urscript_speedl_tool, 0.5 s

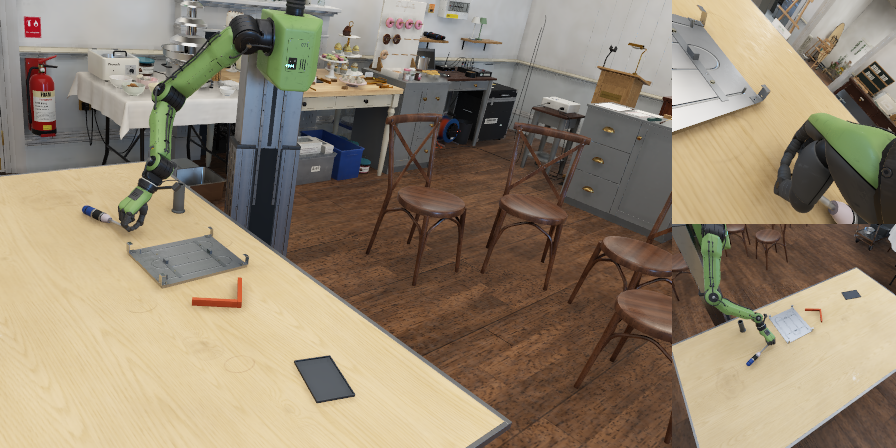R -524 880 1728, -9 99 6, -50 0 -86, 0, tips 18 38 106, 19 51 108, 7 45 64, -10 42 57. Base. Camera 1657, 6 40 91, 99 -15 0

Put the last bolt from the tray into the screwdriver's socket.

speedl(in_tool([-0.008, 0.003, 0.010, 0.00, 0.00, 0.00]), a=5)
rq_move(255)
set_thumb([0.000, 0.000, 0.000])
set_index([0.000, 0.000, 0.000])
set_middle([0.000, 0.000, 0.000])
set_ring([0.000, 0.000, 0.000])
set_base([0.000, 0.000, 0.000])
